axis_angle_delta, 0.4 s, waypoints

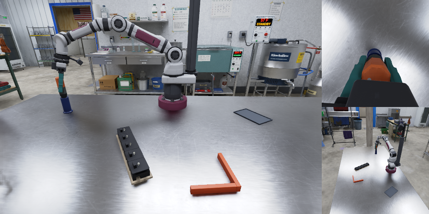R 126 -582 894, 13 -21 -97, -87 -50 0, 33. Camera 896 -5 1137, -91 -7 -40, -7 100 -1

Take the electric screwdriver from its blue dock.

position: 0.0 0.0 1.1; rotation: -0.33 0.13 -0.93 0.1; gripper: 0.0
